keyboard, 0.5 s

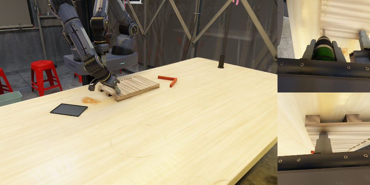R -113 434 1025, 43 79 44, -71 0 70, 0. L -211 322 1140, 0 100 0, 64 0 -77, 38. Base. Camera 477, 0 40 92, 100 0 0

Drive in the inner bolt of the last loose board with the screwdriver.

L> f3 x10
